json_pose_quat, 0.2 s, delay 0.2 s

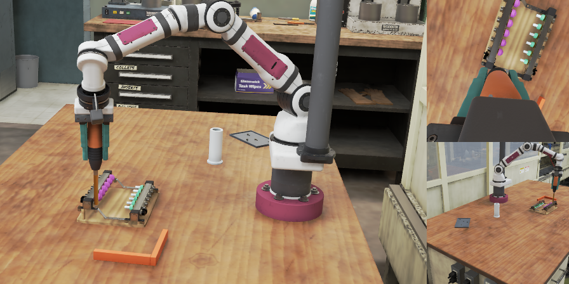R 460 152 169, 5 -28 -96, -98 -20 0, 32. Camera 150 1472 652, 3 -95 -31, -100 -5 5
{"arm": {"position": [0.460, 0.152, 0.169], "rotation": [0.091, 0.767, -0.625, 0.109], "gripper": 0.032}}

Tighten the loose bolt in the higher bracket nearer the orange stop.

{"arm": {"position": [0.460, 0.152, 0.162], "gripper": 0.000}}
